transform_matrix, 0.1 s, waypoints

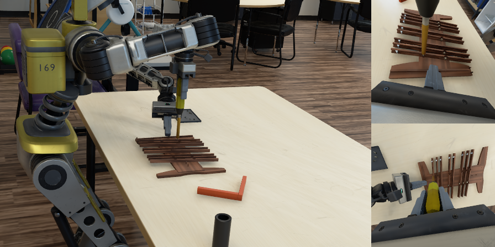R 399 26 949, 0 0 -100, 0 -100 0, 31. L 377 78 789, -20 -76 -62, -97 26 0, 0. Base. Camera -263 -1587 1481, 37 86 -34, 93 -37 7
right matrix: 1.000 -0.001 0.003 0.399 -0.001 -1.000 -0.003 0.026 0.003 0.003 -1.000 0.949; gripper: 0.031
left matrix: -0.162 -0.966 -0.201 0.377 -0.598 0.258 -0.759 0.078 0.785 -0.003 -0.619 0.789; gripper: 0.000
base: 0.000 0.000 0.000

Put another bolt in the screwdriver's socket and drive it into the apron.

right matrix: 1.000 0.000 0.001 0.399 0.000 -1.000 0.006 0.026 0.001 -0.006 -1.000 0.953; gripper: 0.021
left matrix: -0.161 -0.966 -0.201 0.378 -0.600 0.257 -0.757 0.078 0.784 -0.002 -0.621 0.787
base: -0.001 0.000 0.000
